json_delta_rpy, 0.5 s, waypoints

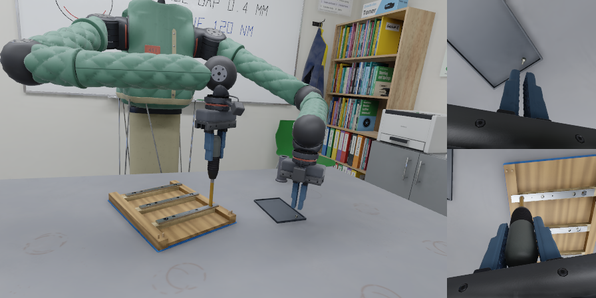R 778 69 177, 0 0 -100, 50 -87 0, 31. L 852 299 49, 2 -3 -100, 74 67 -1, 7. Camera 1452 -152 362, -91 33 -23, 33 94 7

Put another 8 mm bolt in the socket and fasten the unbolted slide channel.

{"right": {"position": {"x": 0.4, "y": 0.0, "z": -6.1}, "rotation": {"roll": 0.3, "pitch": -0.3, "yaw": 0.0}, "grip": 0.00}, "left": {"position": {"x": 0.1, "y": 0.1, "z": 0.1}, "grip": 0.08}}
